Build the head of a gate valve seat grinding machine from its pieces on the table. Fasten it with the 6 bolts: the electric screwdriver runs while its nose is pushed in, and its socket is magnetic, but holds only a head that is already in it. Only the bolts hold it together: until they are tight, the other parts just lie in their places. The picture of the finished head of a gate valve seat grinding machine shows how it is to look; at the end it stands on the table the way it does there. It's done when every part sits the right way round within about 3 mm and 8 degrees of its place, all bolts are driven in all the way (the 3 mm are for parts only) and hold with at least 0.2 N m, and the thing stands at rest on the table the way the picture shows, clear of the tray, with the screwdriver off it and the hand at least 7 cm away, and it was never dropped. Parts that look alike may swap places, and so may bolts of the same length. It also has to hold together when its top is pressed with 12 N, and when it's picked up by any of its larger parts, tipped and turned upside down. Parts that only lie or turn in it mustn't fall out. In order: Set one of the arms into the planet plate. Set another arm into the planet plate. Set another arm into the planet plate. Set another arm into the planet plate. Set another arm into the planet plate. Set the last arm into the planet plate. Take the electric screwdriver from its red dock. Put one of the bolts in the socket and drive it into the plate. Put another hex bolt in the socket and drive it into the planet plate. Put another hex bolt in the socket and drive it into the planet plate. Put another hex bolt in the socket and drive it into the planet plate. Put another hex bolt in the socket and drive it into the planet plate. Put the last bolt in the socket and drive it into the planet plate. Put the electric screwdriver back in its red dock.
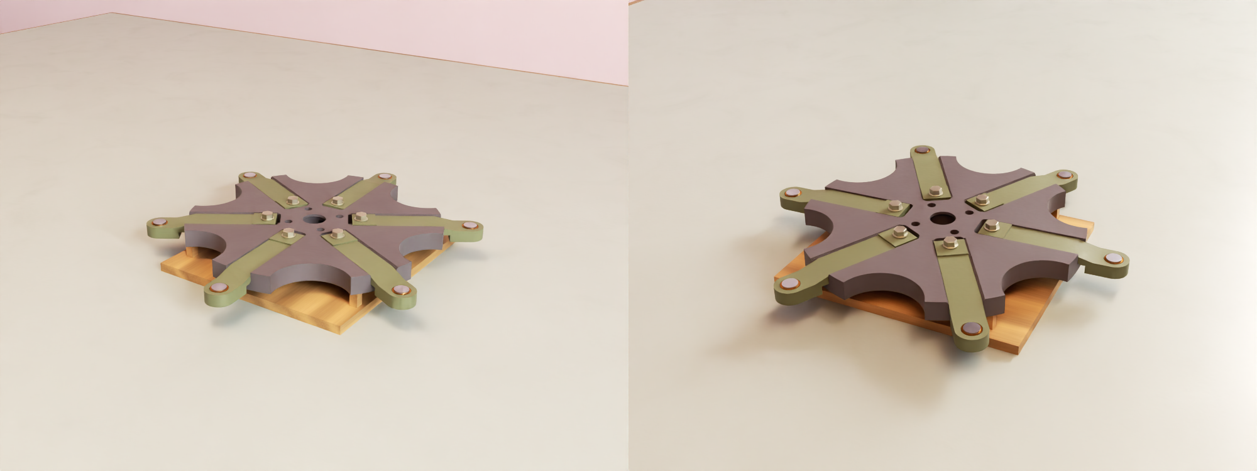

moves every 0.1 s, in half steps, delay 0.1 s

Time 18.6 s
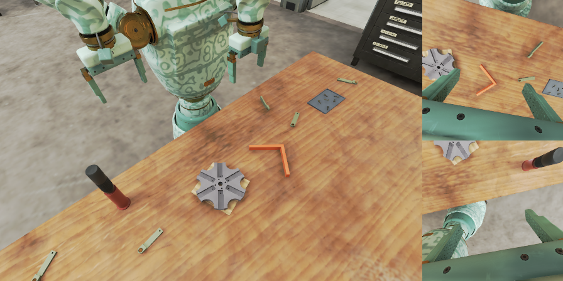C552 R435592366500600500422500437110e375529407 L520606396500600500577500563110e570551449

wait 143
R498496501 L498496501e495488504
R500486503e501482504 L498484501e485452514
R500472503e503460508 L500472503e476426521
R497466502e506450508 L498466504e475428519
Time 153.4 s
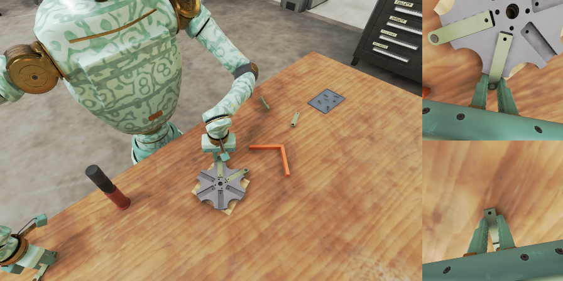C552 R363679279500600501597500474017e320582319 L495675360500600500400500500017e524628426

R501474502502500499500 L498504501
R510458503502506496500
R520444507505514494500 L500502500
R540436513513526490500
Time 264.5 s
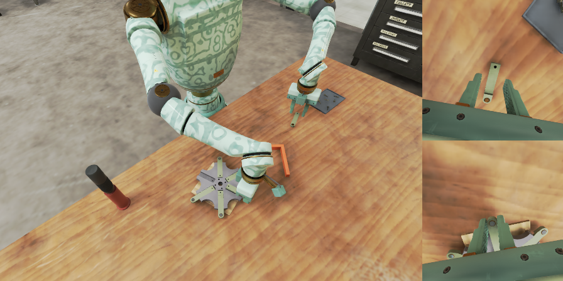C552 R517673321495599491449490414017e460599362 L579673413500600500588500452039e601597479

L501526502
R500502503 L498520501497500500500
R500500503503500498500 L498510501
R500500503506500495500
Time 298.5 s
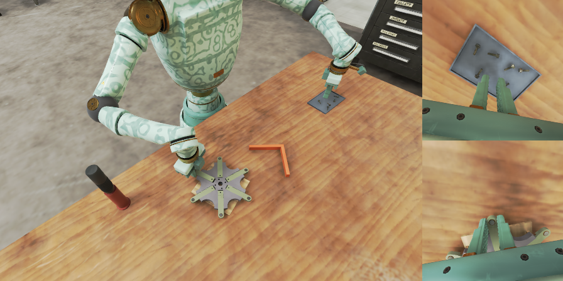C552 R473674347502600509551492586017e406614374 L617673438499600500451500413015e603609509

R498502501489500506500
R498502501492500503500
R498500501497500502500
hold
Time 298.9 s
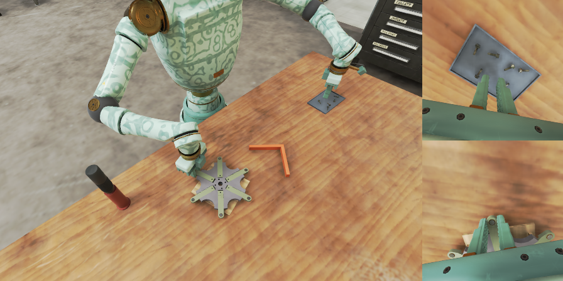C552 R473674347499600501551500586017e406615374 L617673438499600500451500413015e603609509

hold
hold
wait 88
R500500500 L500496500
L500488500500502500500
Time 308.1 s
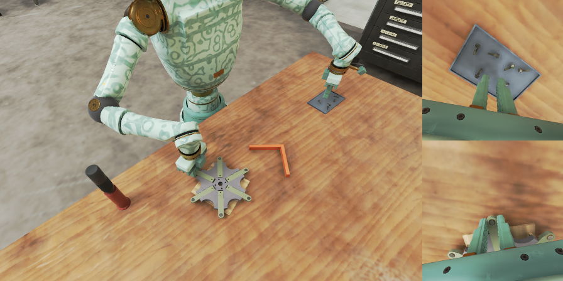C552 R473674347498600501551500586017e407615374 L617673438499600500451500413015e603609509

R500502500 L500480500500506500500
R500502500 L500474497500514500500
R500502500 L501472492500524500500
L503476488499540498500
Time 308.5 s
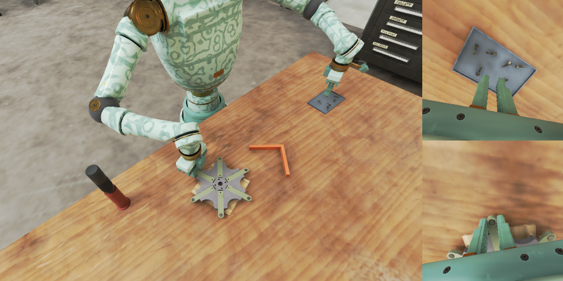C552 R473675347498600501551500586017e407615374 L617668438499600501444500417015e604607509

R498500501500500500514 L502484486500554500500
L502492483500560500500
L504500482500562500500
L504510485500556500500
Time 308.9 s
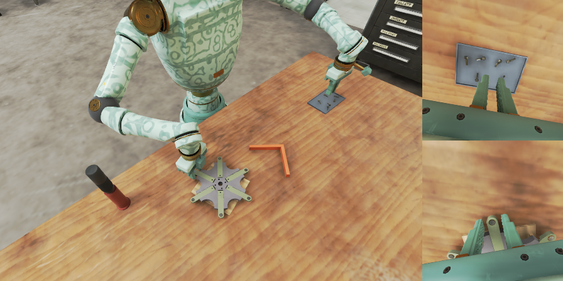C552 R473675347498600501551500586031e407615374 L618666434500600500416500446015e604607506

R500496500 L502516489500546500500
R500488500 L501524492499532498500
R498476501 L501526494499518498500
R496458501500504500500 L499522498500508500500
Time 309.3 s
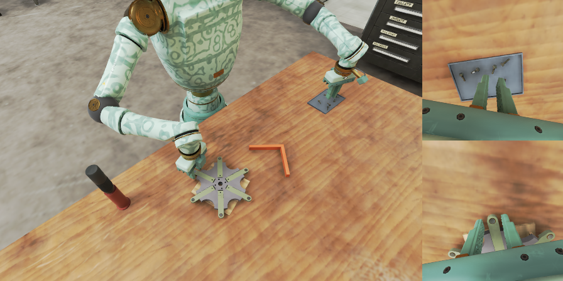C552 R473674347498600501551500586031e407615374 L618670432500600500403500474015e603609502

R493440498500512500503 L498514501
R482424493500524500500 L498506501
R472414489500534500504
R464412485498546501500
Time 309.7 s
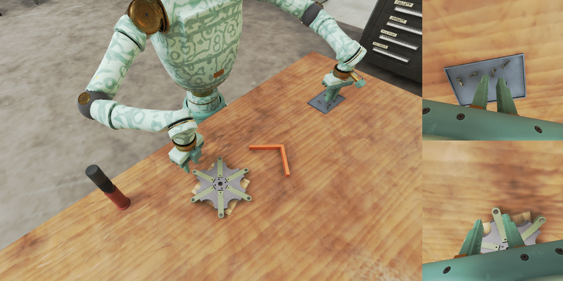C552 R470660346498600501562501579039e404608371 L618673432500600501403500476015e602611502

R457412483498556501504
R450414480500562500500
R447416480500564500505
R445420481500566500500
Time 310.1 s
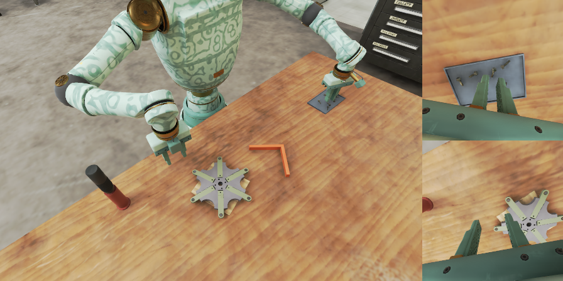C552 R462643343498600500585501552043e396594371 L618673432500600501403500476015e602611502

R445426481500566500504
R446432478500566500500
R446440478500566500505
R444446480500564500500
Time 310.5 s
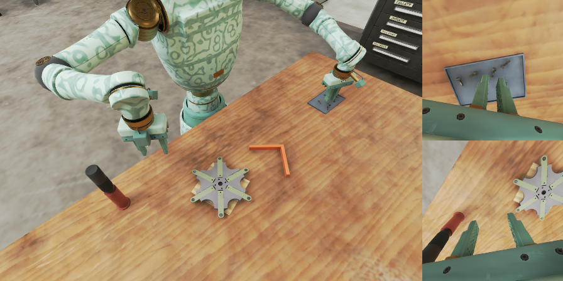C552 R450627338499600500600501505052e389582374 L618673432500600501403500476015e602611502

R447452480500564500504
R447456480500566500500
R447462480500566500503
R448470481498564501500
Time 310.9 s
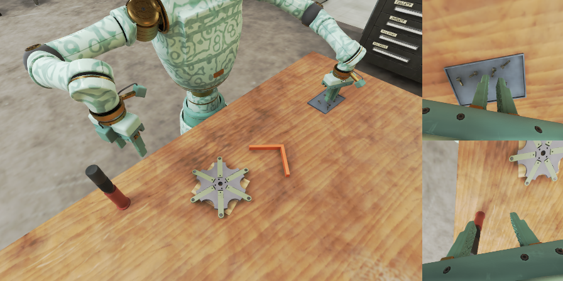C552 R437615333500600500587500451064e384575378 L618673432500600501403500476015e602611502

R448476481500564503500
R447482480500564500500
R447486480500564500500
R445492481500566500500
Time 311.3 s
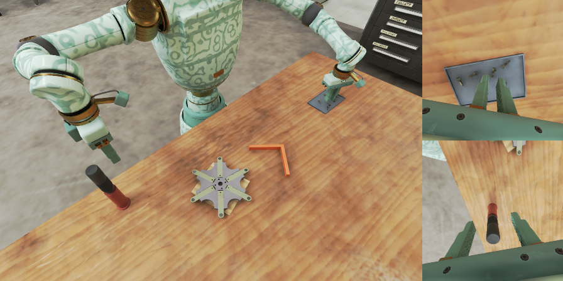C552 R426610328500600500553500415064e380572382 L618673432500600501403500476015e602611502

R447500480500564500500
R448508481498560501500
R455514484498554501500
R466520488500542500500
